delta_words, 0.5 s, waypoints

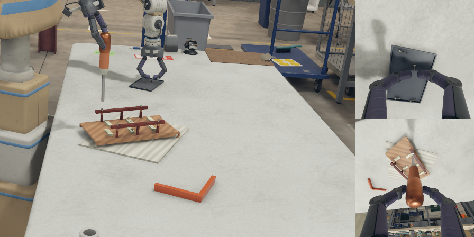R -184 450 1756, 40 91 -1, 13 -4 99, 29, tips 0 -24 145, 0 22 146. L -40 723 2292, 5 100 0, 100 -5 -7, 9, tips 0 13 130, 0 -13 130. Base. Camera 739, 3 36 93, 100 -9 0

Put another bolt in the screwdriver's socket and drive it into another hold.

R up 1 tipaway 0 close 15t500524490i500467485 L down 18 away 1 tipright 1 close 2t500498499i500502499 B500500500
